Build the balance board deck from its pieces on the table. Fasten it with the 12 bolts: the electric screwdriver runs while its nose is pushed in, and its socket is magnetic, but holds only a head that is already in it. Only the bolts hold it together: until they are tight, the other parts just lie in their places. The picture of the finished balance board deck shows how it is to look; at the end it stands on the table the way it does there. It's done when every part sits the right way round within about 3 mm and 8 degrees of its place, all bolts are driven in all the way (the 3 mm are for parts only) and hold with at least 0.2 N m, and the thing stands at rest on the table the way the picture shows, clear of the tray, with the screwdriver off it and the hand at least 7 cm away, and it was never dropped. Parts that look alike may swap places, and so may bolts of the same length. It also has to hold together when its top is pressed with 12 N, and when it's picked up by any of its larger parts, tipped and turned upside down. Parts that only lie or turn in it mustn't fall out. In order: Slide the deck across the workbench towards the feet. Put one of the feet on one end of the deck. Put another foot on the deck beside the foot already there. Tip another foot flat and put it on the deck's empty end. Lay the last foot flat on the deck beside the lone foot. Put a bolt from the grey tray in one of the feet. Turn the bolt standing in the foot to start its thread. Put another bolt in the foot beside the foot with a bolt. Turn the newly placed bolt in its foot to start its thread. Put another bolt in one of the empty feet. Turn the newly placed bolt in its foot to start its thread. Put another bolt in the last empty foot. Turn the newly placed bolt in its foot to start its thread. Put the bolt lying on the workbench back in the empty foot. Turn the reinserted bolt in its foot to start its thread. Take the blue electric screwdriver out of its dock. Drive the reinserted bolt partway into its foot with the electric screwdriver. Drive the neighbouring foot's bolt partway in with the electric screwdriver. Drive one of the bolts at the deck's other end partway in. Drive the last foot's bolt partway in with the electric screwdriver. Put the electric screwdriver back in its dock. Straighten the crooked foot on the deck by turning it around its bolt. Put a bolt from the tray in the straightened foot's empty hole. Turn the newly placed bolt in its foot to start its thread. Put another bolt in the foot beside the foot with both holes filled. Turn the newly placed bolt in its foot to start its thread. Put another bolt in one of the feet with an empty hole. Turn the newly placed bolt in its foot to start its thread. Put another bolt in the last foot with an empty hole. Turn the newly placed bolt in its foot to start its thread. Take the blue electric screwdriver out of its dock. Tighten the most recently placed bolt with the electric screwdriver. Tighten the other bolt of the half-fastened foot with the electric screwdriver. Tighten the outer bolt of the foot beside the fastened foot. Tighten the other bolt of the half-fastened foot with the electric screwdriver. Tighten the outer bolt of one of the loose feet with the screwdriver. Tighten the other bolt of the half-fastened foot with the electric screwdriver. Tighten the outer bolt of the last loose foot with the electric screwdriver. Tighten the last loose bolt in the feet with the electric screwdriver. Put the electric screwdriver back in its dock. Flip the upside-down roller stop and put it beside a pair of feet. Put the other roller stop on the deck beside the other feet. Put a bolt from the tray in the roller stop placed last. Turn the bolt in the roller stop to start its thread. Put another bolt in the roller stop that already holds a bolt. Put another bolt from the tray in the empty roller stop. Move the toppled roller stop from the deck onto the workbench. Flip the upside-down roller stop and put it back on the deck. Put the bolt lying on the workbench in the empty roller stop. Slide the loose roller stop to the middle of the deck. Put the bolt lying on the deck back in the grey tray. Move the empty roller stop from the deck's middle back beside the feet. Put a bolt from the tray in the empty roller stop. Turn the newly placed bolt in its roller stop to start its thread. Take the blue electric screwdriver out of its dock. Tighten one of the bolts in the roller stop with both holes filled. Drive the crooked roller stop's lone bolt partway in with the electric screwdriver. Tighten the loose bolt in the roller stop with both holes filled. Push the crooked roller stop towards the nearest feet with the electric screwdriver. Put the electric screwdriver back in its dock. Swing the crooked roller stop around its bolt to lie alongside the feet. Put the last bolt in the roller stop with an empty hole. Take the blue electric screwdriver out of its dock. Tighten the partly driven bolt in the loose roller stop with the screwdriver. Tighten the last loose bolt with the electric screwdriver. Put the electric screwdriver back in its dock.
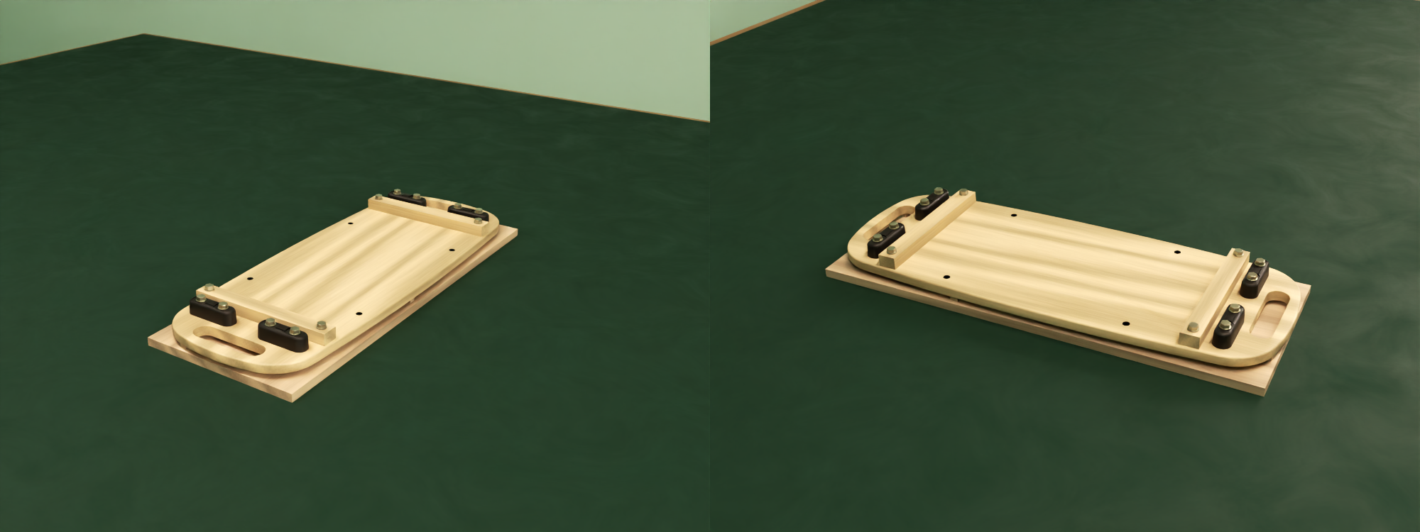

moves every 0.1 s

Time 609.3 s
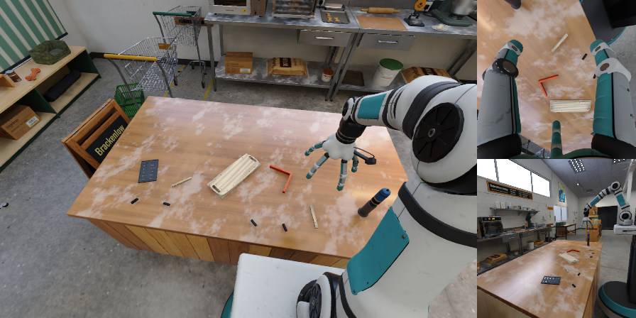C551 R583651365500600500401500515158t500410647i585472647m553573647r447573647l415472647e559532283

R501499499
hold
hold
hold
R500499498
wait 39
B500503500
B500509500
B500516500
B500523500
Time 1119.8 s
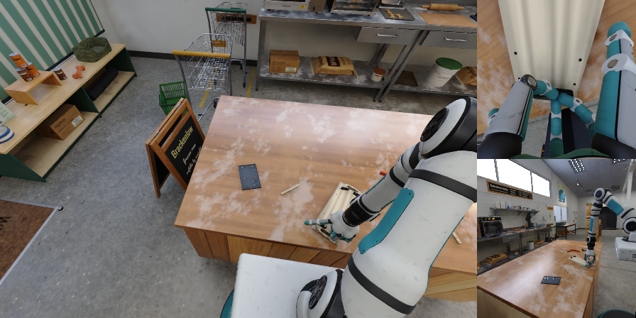C551 R599716327496600503492503400003t500491633i605466636m507508633r494508633l391464633e588554306

R500499499498551502500i500500499
R500499499498545501500t500501499i501500500
R500499499499527501500i500500501m499500500
R500499499500505500500t500499500m501500500r500501500
R500498499501482499500m501501500r499501500
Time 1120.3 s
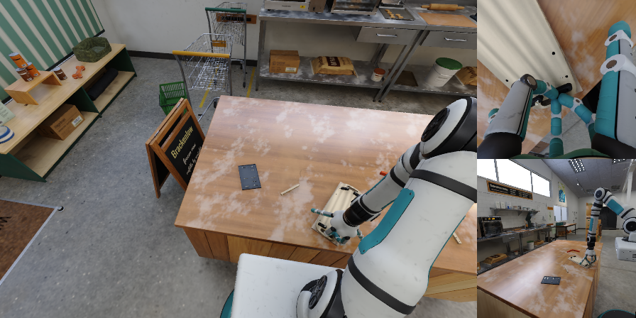C551 R599716327496600503448501415004t500490633i606466635m507508633r494508633l391464633e588554305

R500497499502465499500t500499500
R500495500502456499500t500496500i502499498m502503500r498503500l499500499
R500494500502453498500t500493500i505498496m503506500r496506500l497499498
R500492499502453498500t500492500i506498495m504507500r496507500l497499497
R500491498502453498500t500499500i505499495m500501500r500501500
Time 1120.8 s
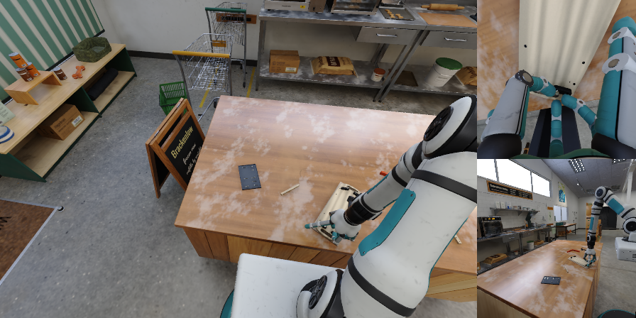C551 R599713327497600504528504404018t500483633i610464632m510514633r490514632l389464631e586552304

R501490497501452498500t500499500m500501500r500501500l497499497
R503491495501452498500i502500498
R506492492500453498500i504499496
R507493489500454497500i504499496
R506494489499458498500i504498496
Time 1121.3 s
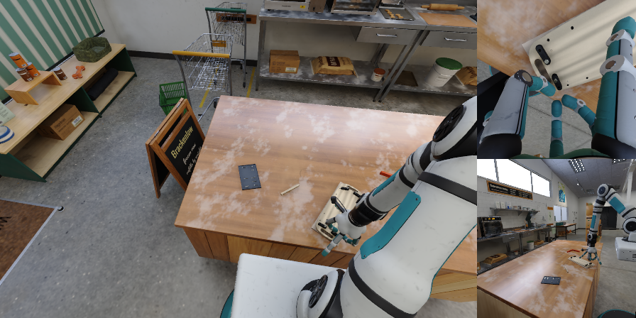C551 R602709323499600502592502460017t500483633i610465632m510514633r491514632l387463629e585548300

R505495490499464498500
R505497493499475498500
R503498495499486499500i503499497
R501498498500494500500
R500499499500498500500
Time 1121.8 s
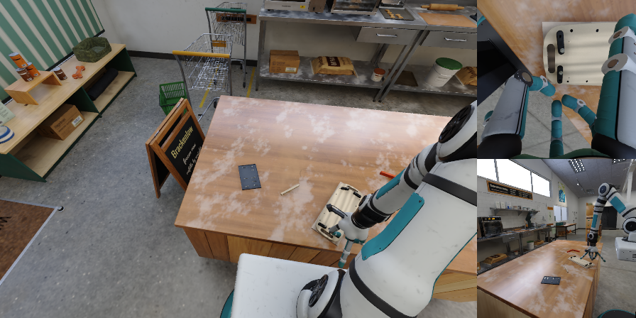C551 R603707321500600500600500493017t500483633i612464630m510514633r491514632l387463629e585547298

hold
hold
hold
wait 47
R500494499t500497500m502502500r498502500
R501481499t500495500m503504500r496504500
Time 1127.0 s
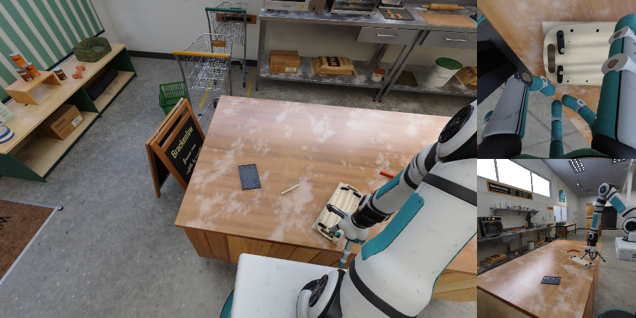C551 R603707320500600500600500493018t500483633i612464630m510514633r490514632l387463629e585546297

R507469499500501500500t500498500m502501500r498502500
R518463500500503500500t500496500m503503500r497503500
R528461502500505500500t500494500m504505500r497505500
R533461503500505500500t500491500m505508500r495508500
R535461502500505500500t500490501m506509501r494509502
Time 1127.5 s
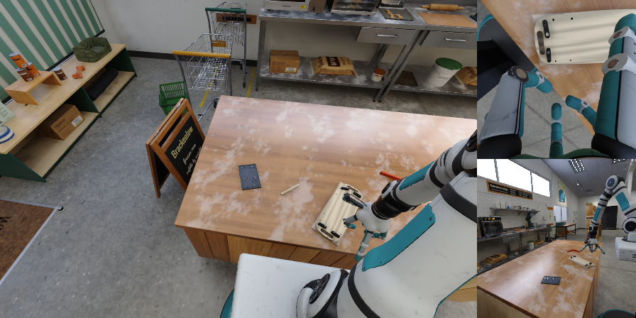C551 R614688322500600501599500487034t500474633i612464630m515520633r486520632l387463629e578537284

R535461501500506500500t500489505m507510505r493510506
R535461501500506500500t500492506m506508507r494508507
R536460501499505500500t500495504
R535461501499505500500
R530465502500505500500t500499501
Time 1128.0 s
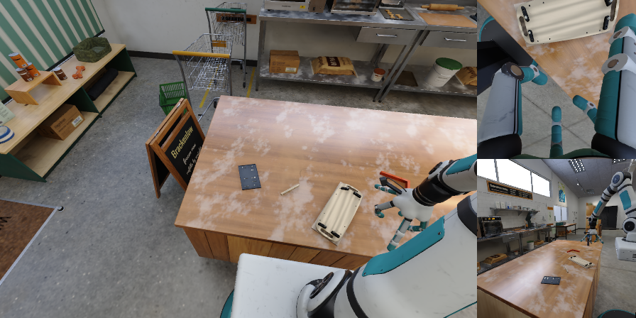C551 R633666322500600501597500477059t500463638i612464630m522531640r478530639l387463629e576534275

R523472502500504500500t500500501
R516481501t500500499
R509490500500501499500t500500499
R503496500500501500500t500499500
hold
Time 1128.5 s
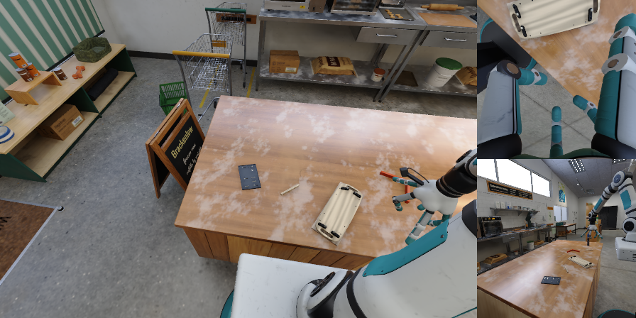C551 R641657323500600501596500473059t500463638i612464630m522531640r478531640l387463629e576533274

Rt500499501
R500500499
hold
Rt500499501i501500499m501501500r499501501l501500501
Rt500489506i496502503m506509505r493509505l506502505
Rt500471510i486505510m515521509r485521509l515505512
Rt500457507i479507514m523531508r477532508l523508515
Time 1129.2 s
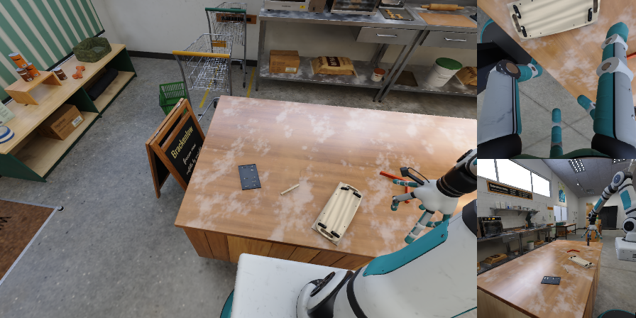C551 R641657323500600501596500473094t500443648i601467639m532544647r468544647l396466636e576533274

Rt500461501i480506511m522530503r478530503l522507513
Ri489503505m517524498r483524498l515505508
Rt500488497i497501500
Rt500495499i502499497
hold
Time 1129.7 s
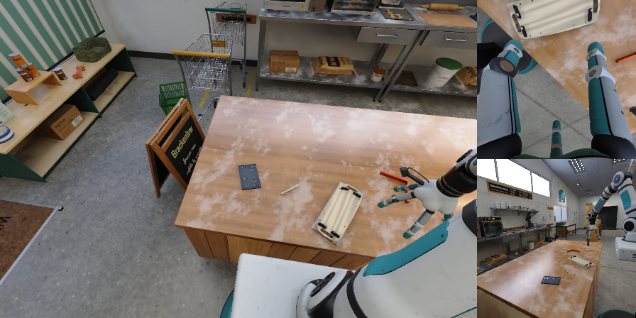C551 R641657323500600501596500473158t500409646i583473649m552573647r448573647l414472647e576533274

Rt500500501i503499497
Rt500501500 B500498500
B500491500
B500482500
R502500499500500500500 B499472500
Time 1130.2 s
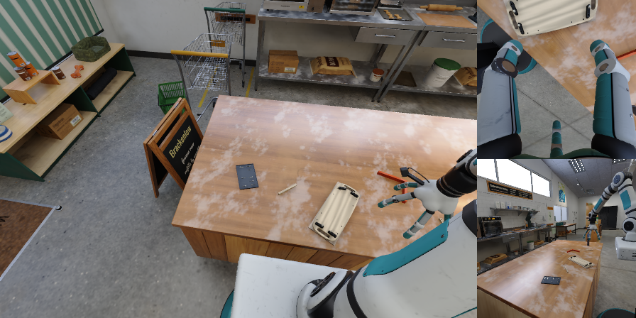C551 R641657323500600501596500473158t500410646i585472647m552573647r448573647l414472647e577533274

B499463500
B499455500
B499449500
B499443499
B499439499
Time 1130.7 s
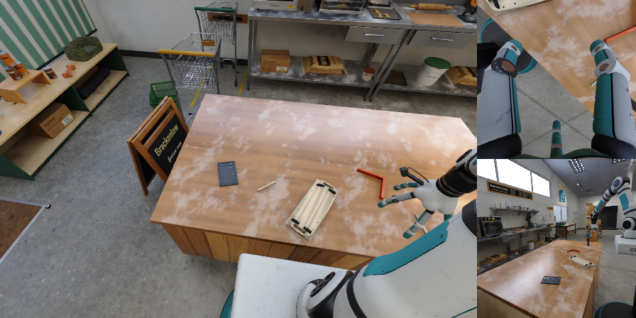C551 R641657323500600500596500473158t500410646i585472647m552573647r448573647l414472647e573533274

B499436500
B499435500
B499434500
R500499499 B499436500
B499439500
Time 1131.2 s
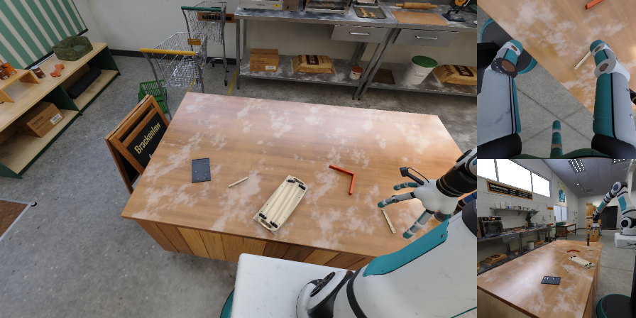C551 R641658323500600500596500473158t500410646i585472647m552573647r448573647l414472647e572533275

B499443499
B499448499
B499455500
B499464500
B499472500
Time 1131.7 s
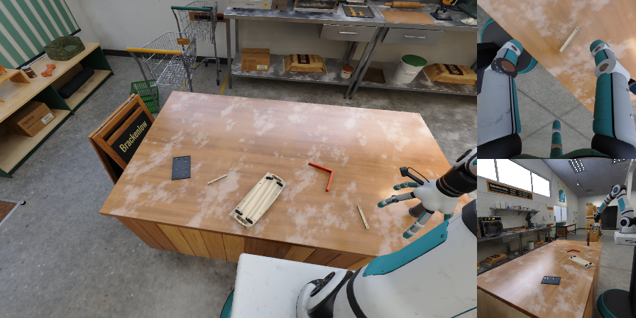C551 R640658323500600501596500473158t500410646i585472647m552573647r448573647l414472647e575533274

B500481500
B500491500
hold
hold
hold
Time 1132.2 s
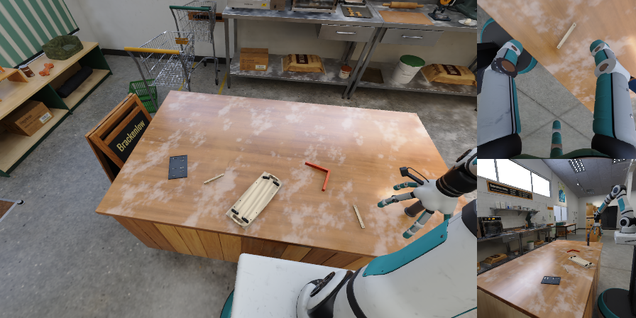C551 R641657323500600500596500473158t500410646i585472647m552573647r448573647l414472647e576533274

hold
hold
hold
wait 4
Rt500501500
R511499505500501500500t500504500i497501500m498497500r502497500l504501500
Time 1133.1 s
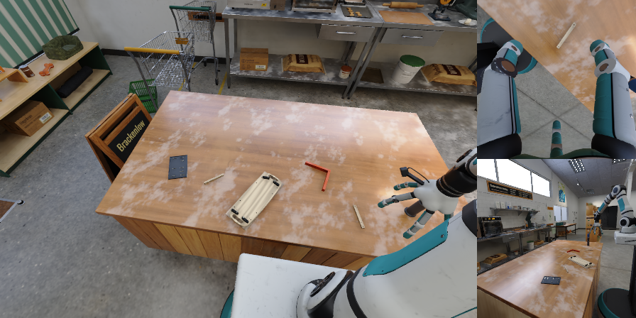C551 R641657323500600500596500473158t500410646i585472647m552573647r448573647l414472647e576533274

R528500513500503500500t500508500i493502500m496494500r504494500l507502500
R540500519500504500500t500510500i491503500m494492500r506492500l509503500
R543500520500504500500t500510500i490503499m494491499r506491499l510503499
R542500520500505500500t500508500i490503499m494491499r506491499l510503499
R542500520500505499500t500506500i490503500m494491500r506491500l510503500
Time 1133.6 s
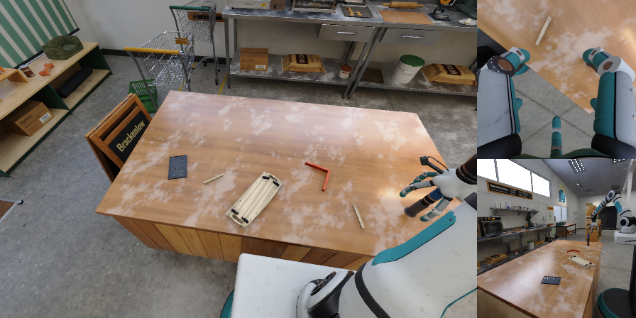C551 R663658334499600500594501465133t500425647i571477647m543560647r457560646l429477646e590542282

R542499520500504499500t500505500i490503500m494492500r506492500l510503500
R542500519500504499500t500505500i490504500m494491500r506491500l511504500
R542500520501504499500t500507500i489504500m493491500r507491500l511504500
R541499521501504499500t500508500i489504500m493491500r507490500l511504500
R538499519500504499500t500508500i489504500m493490500r507490500l511504500
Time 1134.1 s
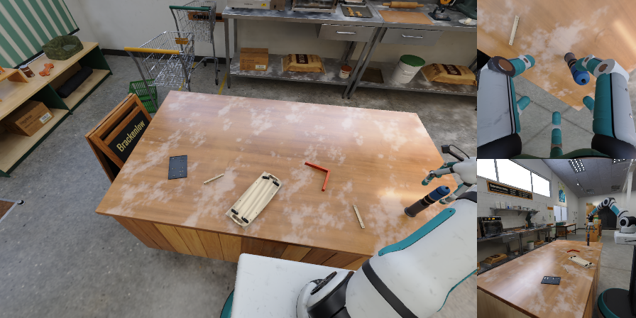C551 R683658344500600500591500459108t500433647i557481647m535549647r465548647l443481647e605557291

R533500516500504500500t500508500i489504500m493490500r507490500l511504500
R525499512501503500500t500509500i489504500m493490500r507490500l511504500
R516498508501502499500t500509500i490503500m497495500r503495500l510503500
R507498503t500509500i495501500m497496500r503496500l505501500
Rt500510500i496501500m498497500r502497500l504501500
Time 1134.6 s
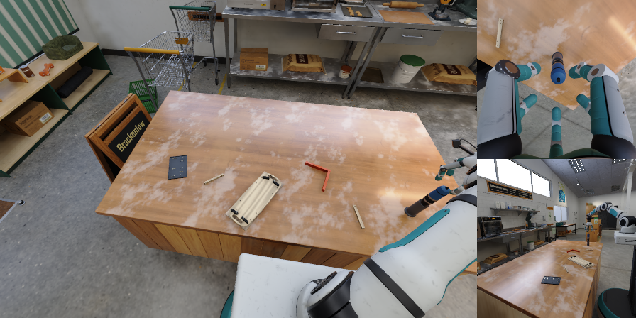C551 R695658350500600500589500454080t500448647i543486647m527537647r473537647l458486647e613570296

R500498499t500510500
Rt500505499i491503498m495493498r505494498l509503498
Rt500515495i477507492m486480492r514481492l522507492
Rt500524491i467511484m479471484r521471484l533511484
R498499500t500500501i507498502m504505502r496505502l493498502
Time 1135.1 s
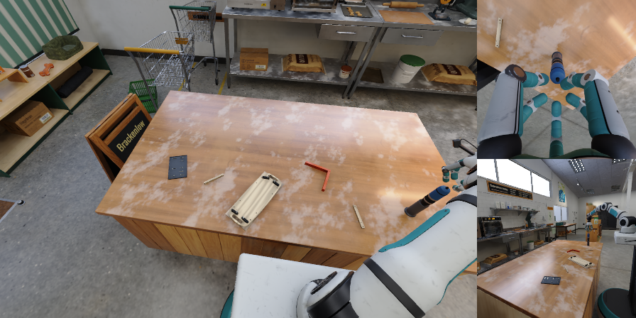C551 R696658350500600500589500454028t500471641i518494638m511515638r489515637l482494637e613570296

hold
Rm514520509r486520509
hold
hold
Rt500499500
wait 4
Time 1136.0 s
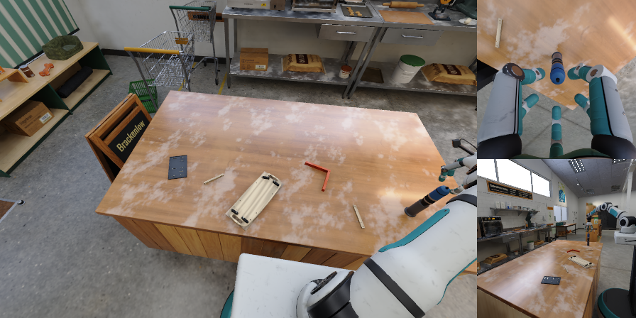C551 R696658350500600500589500454069t500457646i541487647m525535647r475535647l460487647e613570296

R500504500
R502514502
R502524502t500503500i497501500m498497500r502497500l503501500
R501530501t500505500i496501500m497496500r503496500l504501500
R500533499i496501500
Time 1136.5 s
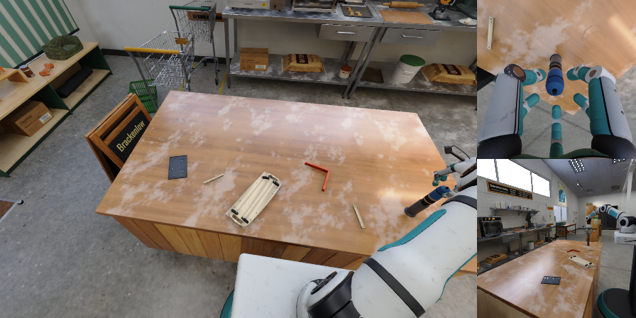C551 R697669351500600500589500454063t500460646i538488647m523532647r477532647l462488647e615575298

R500534498t500507498i489503497m493491497r506491497l510503497
R499532498t500516494i476508490m486480490r514480490l523508490
R499527499t500500501i501500500m501501500r499501500l500500501
R499521499t500495502l493498503
R499515499t500490504i514495505l487495505
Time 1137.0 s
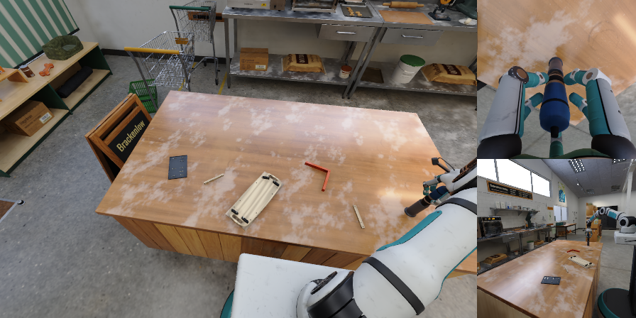C551 R697685351500600500589500454053t500464646i533490645m520528645r480528645l467490646e618582299

R499507500t500496501i507497502l494498502
R499501500i502499501r499502501
hold
Ri499500500
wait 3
R498498500
hold
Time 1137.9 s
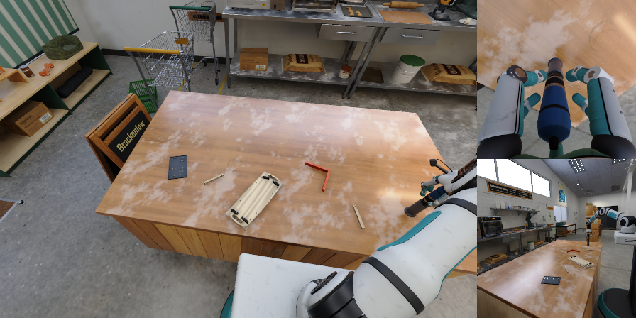C551 R697686351500600500589500454060t500462647i536488647m522531646r478531647l463488647e618583300

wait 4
Rt500501500r500499500l502500500
R499501500i498501499m499499500r501498499l503501499
R500503500t500508497i489504496m494492497r506491496l511504496
R500505499t500515494i479507492m488483492r513483492l521507491
R499505499t500518492i476508489m485480489r515480489l524508488
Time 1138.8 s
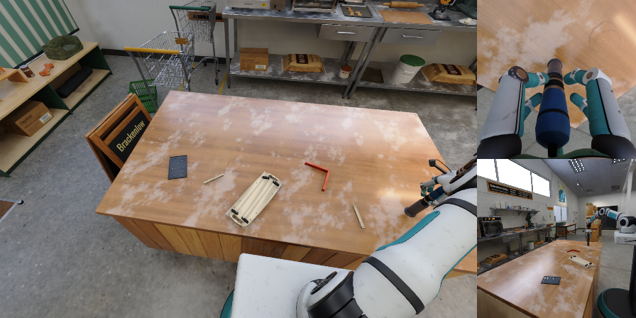C551 R697688352500600500589500454043t500469644i527491643m517524644r483523643l473491644e619584300

R498505499t500495502i507498503m504505503r496506503l492497503
R499506499t500489505i513495505m509512506r491512506l487494505
R499506499t500488505i515494506m510514507r490514507l485493506
Rt500495502i507497503m505507503r495507503l493497503
R498499499t500500499i501499500m501501500r499501500l499500500
